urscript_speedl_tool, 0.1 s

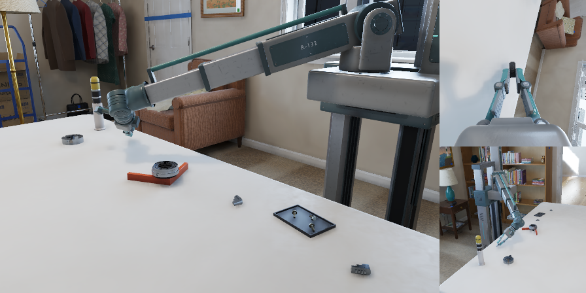R -337 362 1299, -9 60 79, 23 -76 61, 11. Base. Camera 405, 0 31 95, 100 0 0

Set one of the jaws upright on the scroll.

speedl(in_tool([0.003, -0.002, -0.007, -0.16, -0.23, -0.62]), a=5)
rq_move(250)
set_base([0.000, 0.000, 0.00])
